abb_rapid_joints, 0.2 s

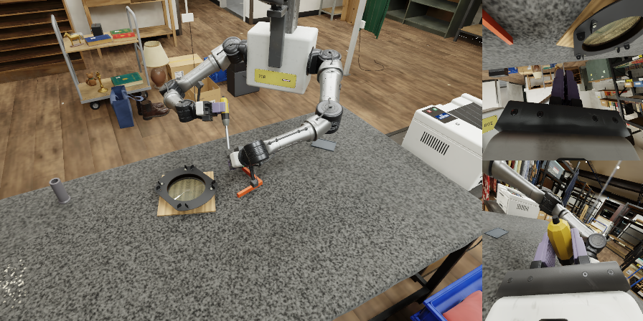R joints 49 45 -50 105 -20 48 -119, 486 -100 319, -12 96 24, 81 -4 58, 29. L joints 81 14 -89 58 126 -70 78, 616 -14 151, -25 -63 -73, 73 -62 28, 3. Torso joints 278. Base. Camera 1455 335 942, -71 -27 -65, -35 94 0
T_ROB_R: MoveAbsJ [49.5,44.7,-50.0,105.1,-19.8,48.3,-118.9], vmax, fine, tool0;
T_ROB_R: g_MoveTo 29.0;
T_ROB_L: MoveAbsJ [80.6,14.4,-89.3,58.0,125.5,-70.5,77.9], vmax, fine, tool0;
T_ROB_L: g_MoveTo 2.6;
Set_torso [278.3];
Set_base [0.0,0.0,0.0];

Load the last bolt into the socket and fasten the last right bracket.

T_ROB_R: MoveAbsJ [49.3,44.9,-49.9,105.3,-19.7,48.4,-119.0], vmax, fine, tool0;
T_ROB_R: g_MoveTo 0.0;
T_ROB_L: MoveAbsJ [80.5,14.4,-89.3,58.4,125.5,-70.2,78.1], vmax, fine, tool0;
T_ROB_L: g_MoveTo 0.4;
Set_base [31.8,34.4,-1.9];
